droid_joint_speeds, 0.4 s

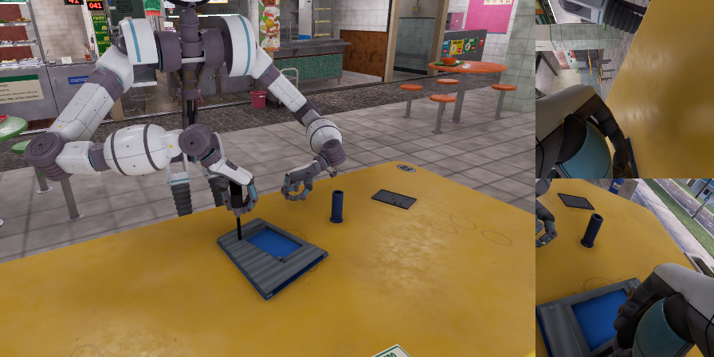R joints 62 43 -62 119 53 -64 11, 567 -26 902, -3 -1 -100, 57 82 -3, 24, tips 20 30 152, 34 72 153, 9 76 154. L joints 3 47 -6 111 107 -68 -152, 457 229 807, 59 -59 -54, 71 70 0, 0, tips 25 -50 132, 28 -66 135, 9 -55 81. Torso joints 518. Base. Camera 1529 -368 1458, -83 38 -42, 43 90 -3

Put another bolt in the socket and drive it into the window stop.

[0.03, 0.01, 0.00, 0.01, 0.06, 0.00, -0.08, 0.93, 0.000, 0.000, 0.000, 0.000, 0.000, 0.000, 0.000, 0.000, 0.000, -0.01, 0.00, 0.00, 0.00, 0.00, 0.00, 0.00, 1.00, 0.000, 0.000, 0.000, 0.000, 0.000, 0.000, 0.000, 0.000, 0.000, 0.000, 0.000, 0.000, 0.000]
